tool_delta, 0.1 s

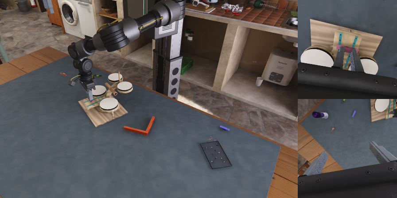R -552 321 1211, 0 100 0, 56 0 -83, 110. L -328 717 925, 0 100 0, -57 0 82, 17. Camera 823, 0 62 78, 100 0 0

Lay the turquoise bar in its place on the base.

R500500500 L498498503500500500494
